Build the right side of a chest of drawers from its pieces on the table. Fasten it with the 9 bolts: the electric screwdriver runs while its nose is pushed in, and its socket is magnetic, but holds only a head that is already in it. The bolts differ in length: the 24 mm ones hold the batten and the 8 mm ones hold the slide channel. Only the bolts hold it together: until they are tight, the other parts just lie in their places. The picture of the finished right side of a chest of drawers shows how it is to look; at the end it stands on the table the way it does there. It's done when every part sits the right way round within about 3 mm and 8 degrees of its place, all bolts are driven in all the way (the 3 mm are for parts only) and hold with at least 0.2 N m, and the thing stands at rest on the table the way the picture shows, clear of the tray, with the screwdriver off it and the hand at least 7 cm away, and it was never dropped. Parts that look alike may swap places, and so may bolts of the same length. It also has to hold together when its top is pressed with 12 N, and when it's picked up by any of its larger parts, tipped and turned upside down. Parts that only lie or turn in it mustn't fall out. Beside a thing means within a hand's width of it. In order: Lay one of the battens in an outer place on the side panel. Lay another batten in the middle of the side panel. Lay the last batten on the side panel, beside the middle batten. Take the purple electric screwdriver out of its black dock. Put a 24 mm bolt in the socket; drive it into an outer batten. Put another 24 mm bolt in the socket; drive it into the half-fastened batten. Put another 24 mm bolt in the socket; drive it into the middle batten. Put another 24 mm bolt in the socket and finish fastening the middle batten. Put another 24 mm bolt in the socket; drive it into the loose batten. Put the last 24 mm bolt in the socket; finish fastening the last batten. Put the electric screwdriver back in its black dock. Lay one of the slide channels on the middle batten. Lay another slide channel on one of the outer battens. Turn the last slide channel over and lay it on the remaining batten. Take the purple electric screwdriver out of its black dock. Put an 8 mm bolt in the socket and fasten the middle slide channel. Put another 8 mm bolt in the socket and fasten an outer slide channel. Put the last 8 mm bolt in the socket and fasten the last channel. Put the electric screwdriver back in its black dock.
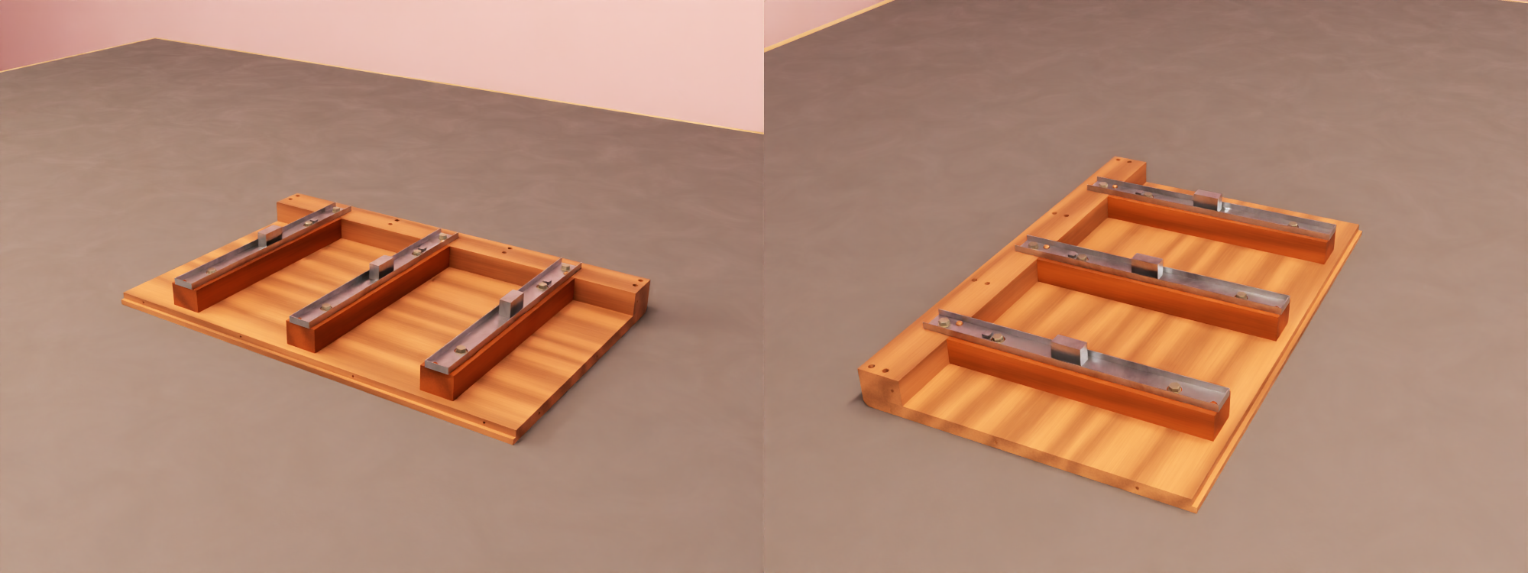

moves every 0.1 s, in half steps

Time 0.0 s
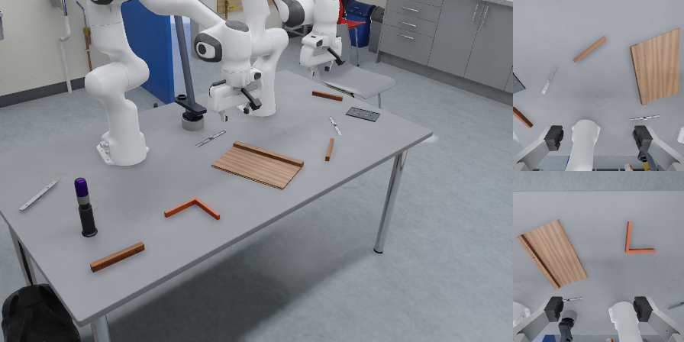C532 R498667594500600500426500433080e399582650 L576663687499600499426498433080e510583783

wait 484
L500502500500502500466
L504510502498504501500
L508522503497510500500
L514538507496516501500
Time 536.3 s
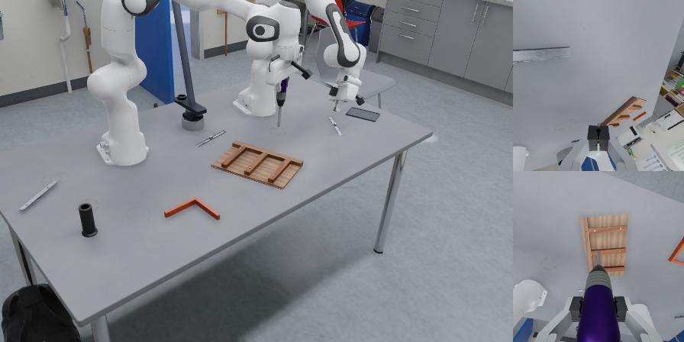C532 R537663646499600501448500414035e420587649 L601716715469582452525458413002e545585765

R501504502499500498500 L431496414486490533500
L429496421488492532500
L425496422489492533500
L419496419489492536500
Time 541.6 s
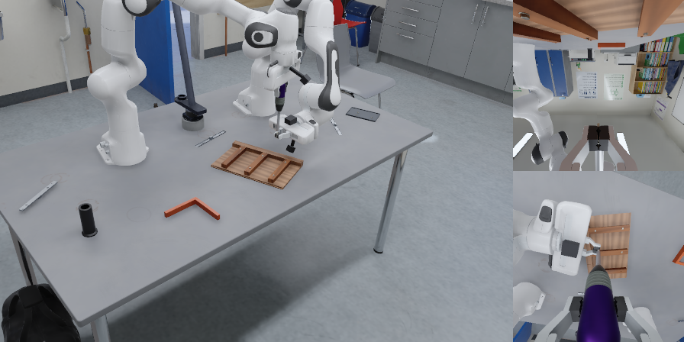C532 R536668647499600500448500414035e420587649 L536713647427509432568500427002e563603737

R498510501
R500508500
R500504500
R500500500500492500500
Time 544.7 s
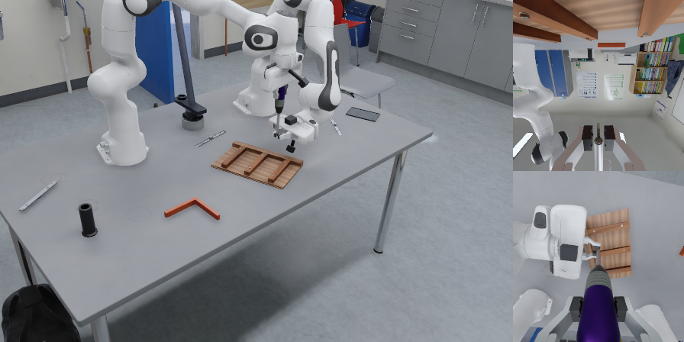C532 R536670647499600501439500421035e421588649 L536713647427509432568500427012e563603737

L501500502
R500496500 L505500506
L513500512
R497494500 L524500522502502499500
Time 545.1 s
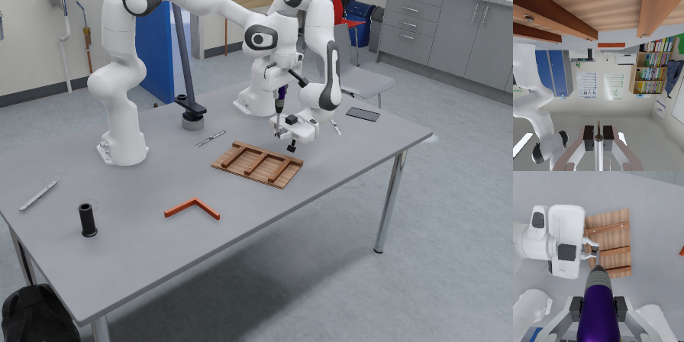C532 R536670647499600501439500421035e421588649 L537713648428509432569500427010e563602737

R489496499 L536502535499504490518
R475500498 L546506550496506480500
R455510497 L555510564494510466500
R435518495 L559512571492516454500
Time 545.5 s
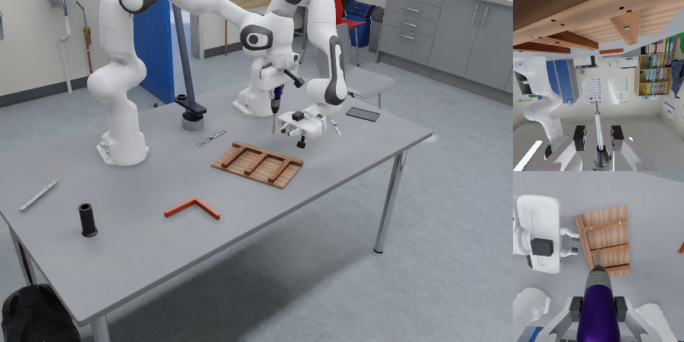C532 R533670647499600501439500421035e416586650 L545714656427515434566492425028e562599742

R418526494 L561510577492524441500
R403536491 L568512584490532430500
R394542491500500503500 L573512585488538425500
R393540489 L575514581491540428500
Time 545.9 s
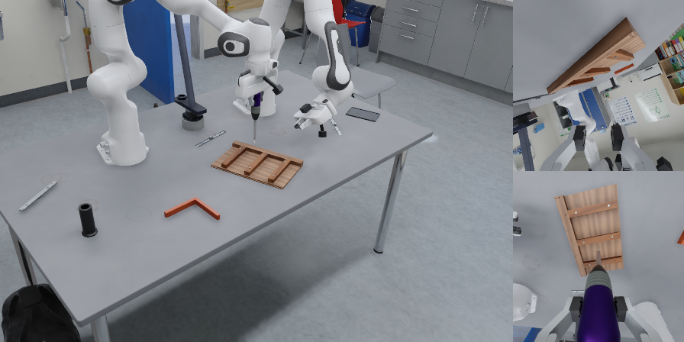C532 R515677646500600501439501421035e402582656 L558716673429543445541461417028e553591750

R403538491 L575514575491542431500
R417538492 L578514572492546433500
R434538497 L583514571495548436500
R451536498 L581512570497548439500
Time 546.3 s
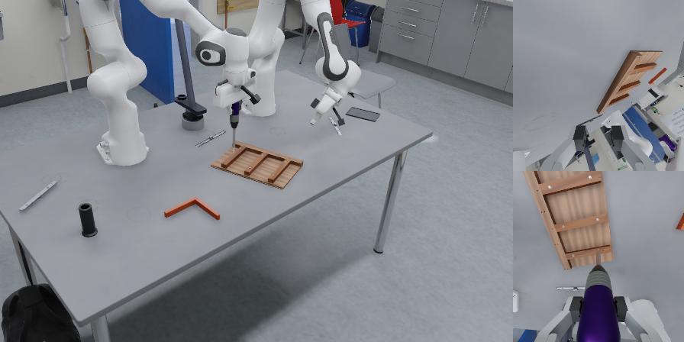C532 R494687644499600501439500421035e391581661 L577719691445575463484447417028e547587755

R469528501 L579510570498548443500
R484520500 L576510569499548450500
R496508501 L575514575502550453500
L573516582503552455500
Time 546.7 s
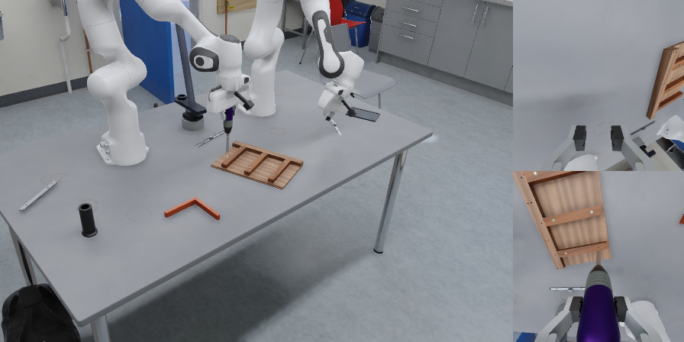C532 R490691644499600501439500421035e390581662 L591721703463590476444458429028e545586759

L565516587506552458500
L554514590507550462500
L544514594508550469500
L537516595508548472500
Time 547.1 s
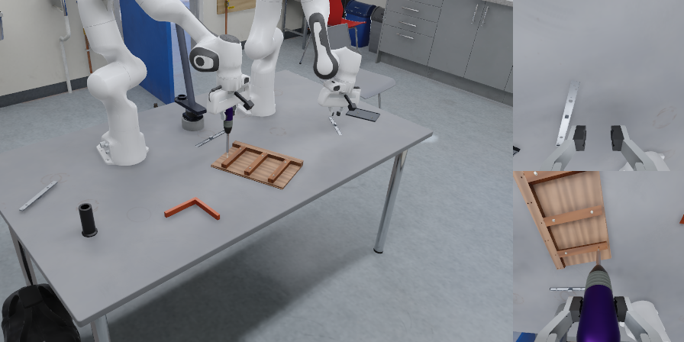C532 R490692644498600501439500421035e390581662 L605724724485598491410483459028e545585762

L529522586509542477500
L520528570508532482500
L512532548506522489500
L505532530503514495500
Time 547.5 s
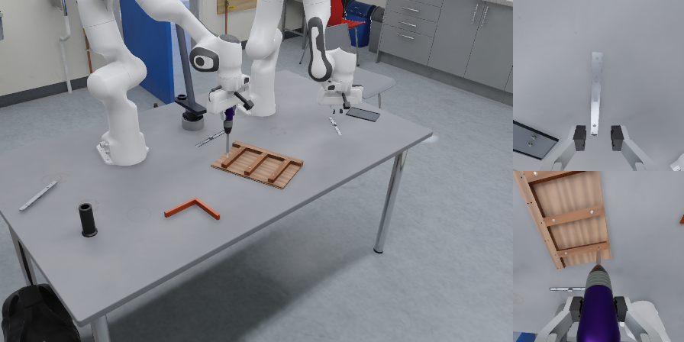C532 R490692644499600501439500421035e390581662 L609728738496600498402495481028e549586764

L500528516502508496500
L500520506
L501510502
hold
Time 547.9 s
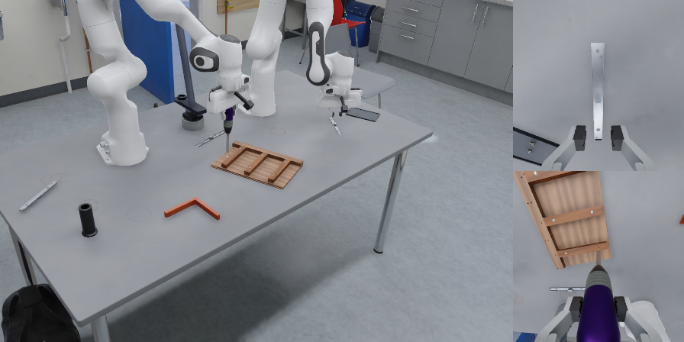C532 R490692644498600501439500421035e390581662 L610733741498600499401498486028e554588763

L500500500
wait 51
R500500500
hold
R500502500
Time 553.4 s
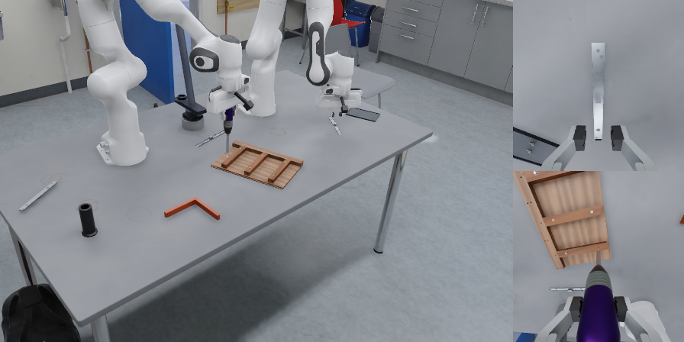C532 R490692644499600501439500421035e390581662 L610733741498600499401498486028e554588763

R502504499
R500508497
R500510497
R499510498
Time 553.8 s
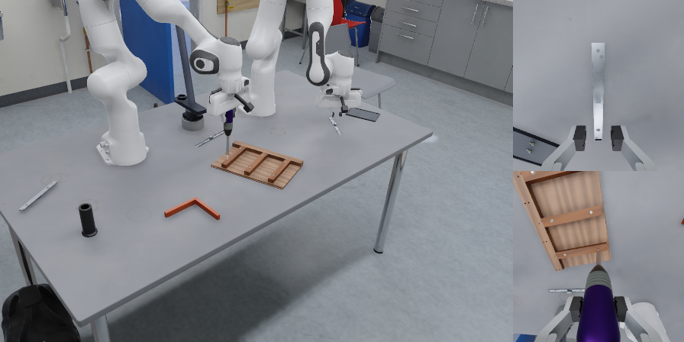C532 R490694644498600501439500421035e391581661 L610733741498600499401498486028e554588763

R500508500
R500506500
R500506500
R500506500
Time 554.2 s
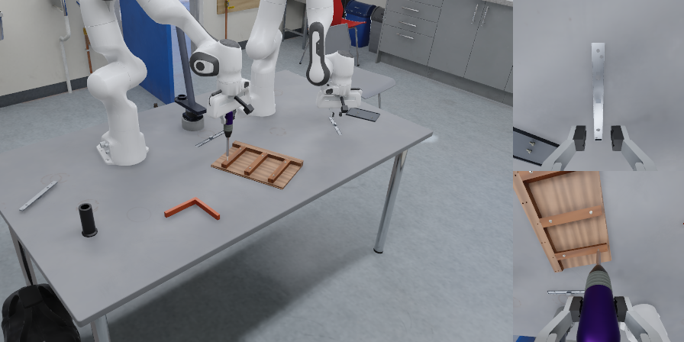C532 R490696644498600501439500421035e393581661 L610733741498600499401498486028e554588763

R500504500
R500502500
hold
hold
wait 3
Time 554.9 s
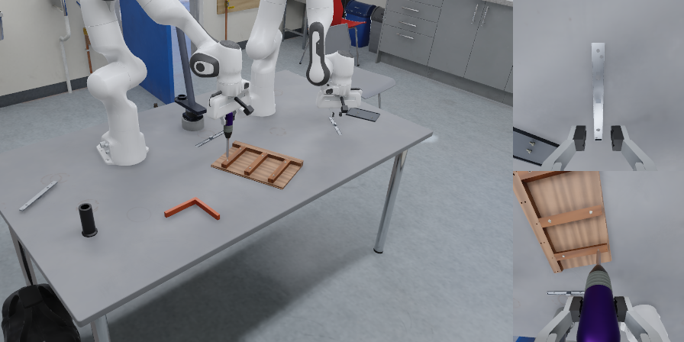C532 R490696644498600501439500421035e393581660 L610733741498600499401498486028e554588763

R500504500
R500516500
R500524500
R500526500
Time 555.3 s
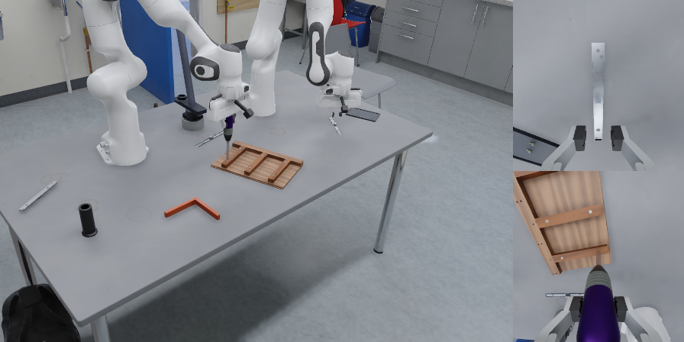C532 R490699644498600501439500421035e396582659 L610733741498600499401498486028e554588763

R500522500
R500518500
R497512500
R497510500
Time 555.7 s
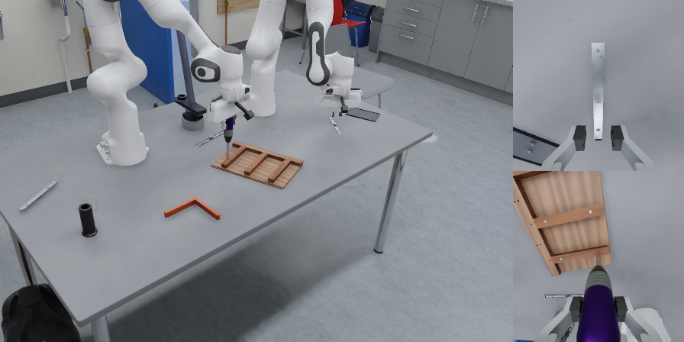C532 R490701643498600501439499421035e397582658 L610733741498600499401498486028e554588763

hold
hold
hold
hold
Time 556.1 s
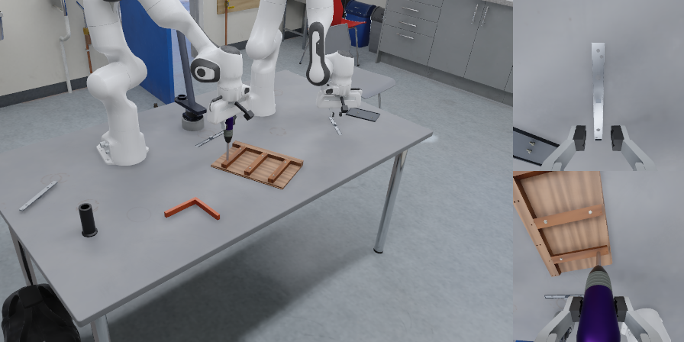C532 R490701643498600501439499421035e397582658 L610733741498600499401498486028e554588763

hold
R498510501
hold
hold
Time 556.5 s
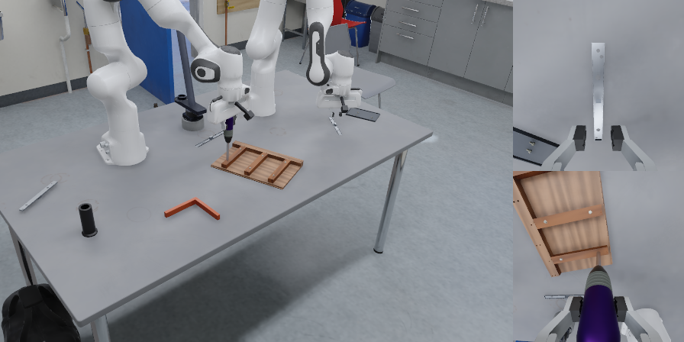C532 R490701643498600501439499421035e398582658 L610733741498600499401498486028e554588763

R497510500
hold
hold
R497510503
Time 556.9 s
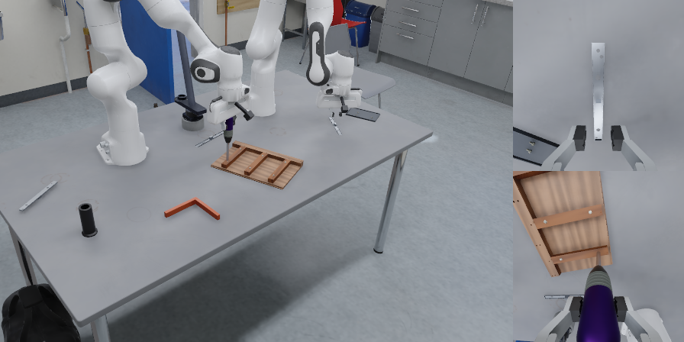C532 R490701643498600501439499421035e398582658 L610733741498600499401498486028e554588763

hold
R498510501
hold
R497510500
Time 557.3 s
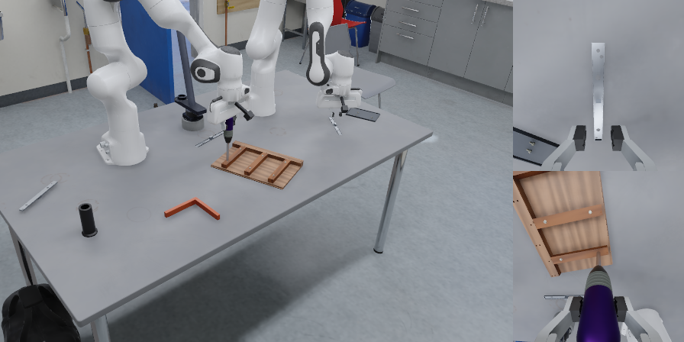C532 R490701644498600501439499421035e398582658 L610733741498600499401498486028e554588763

hold
hold
R498510501
hold
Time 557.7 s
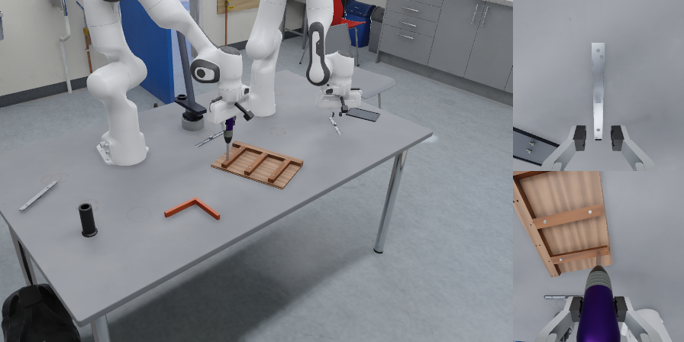C532 R490702644498600501439499421035e398582658 L610733741498600499401498486028e554588763

R498510501
hold
hold
R497510500
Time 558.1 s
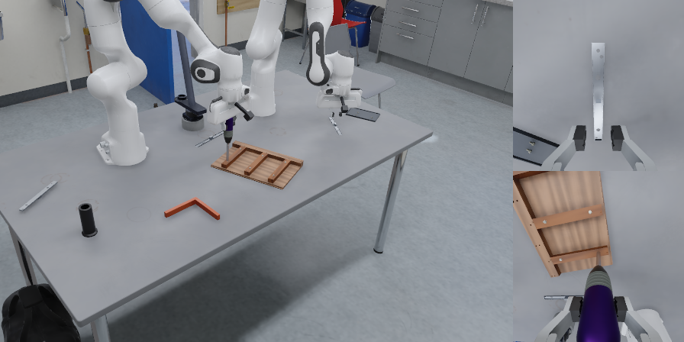C532 R490702644498600500439499421035e398582658 L610733741498600499401498486028e554588763

hold
R498510501
R498510501
hold
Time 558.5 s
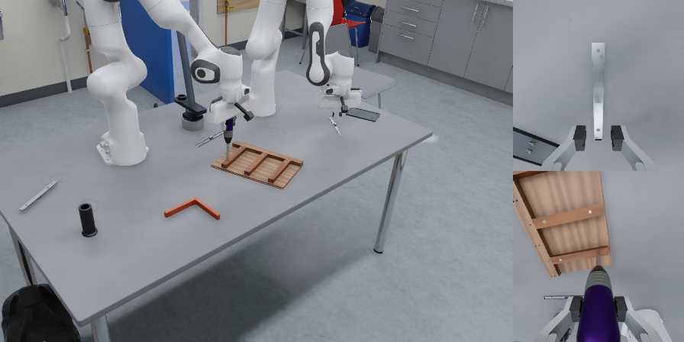C532 R490702644498600500439499421035e398582658 L610733741498600499401498486028e554588763

hold
hold
hold
R498510501
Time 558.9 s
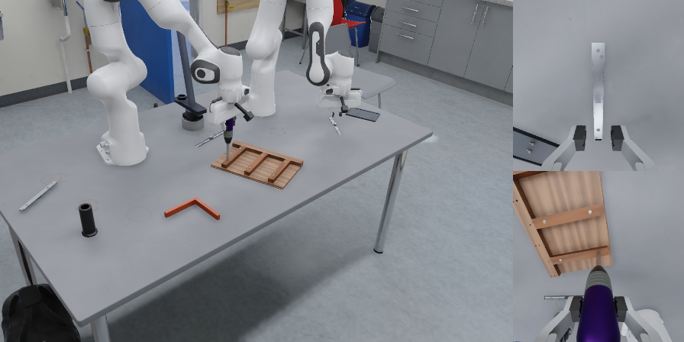C532 R490702644498600501439499421035e398582658 L610733741498600499401498486028e554588763

hold
hold
hold
R497510500
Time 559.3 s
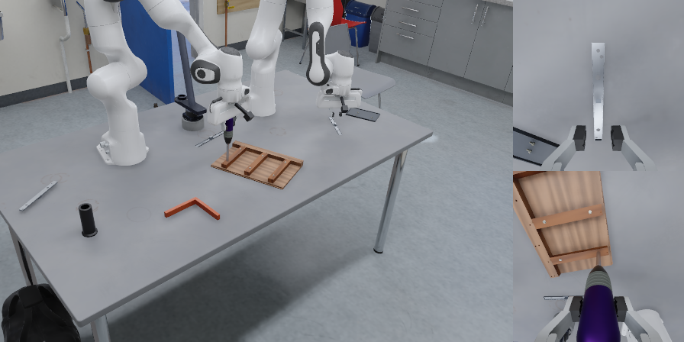C532 R490702644498600500439499421035e398582658 L610733741498600499401498486028e554588763

hold
hold
hold
hold
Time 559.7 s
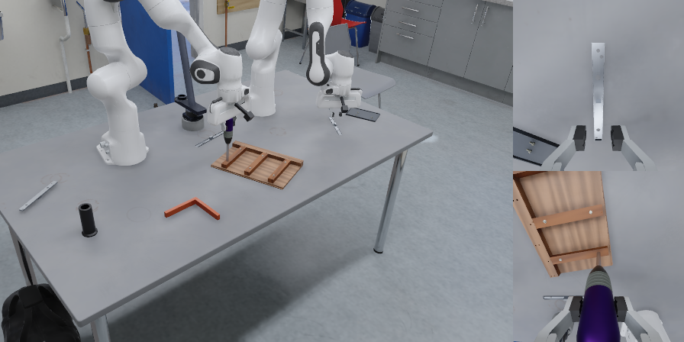C532 R490702643498600501440499420035e398582658 L610733741498600499401498486028e554588763

R498512501
hold
hold
R496510501
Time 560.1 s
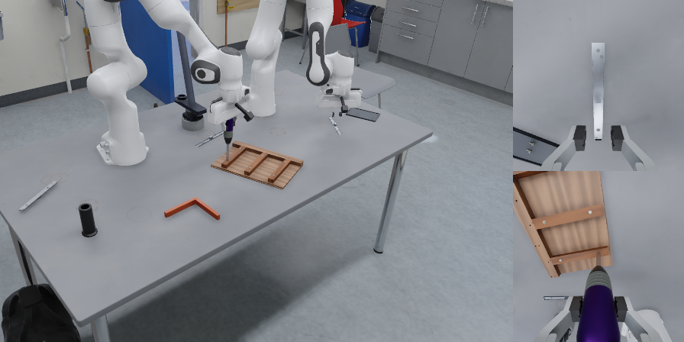C532 R490702644498600500439499421035e398582658 L610733741498600499401498486028e554588763

hold
hold
hold
hold
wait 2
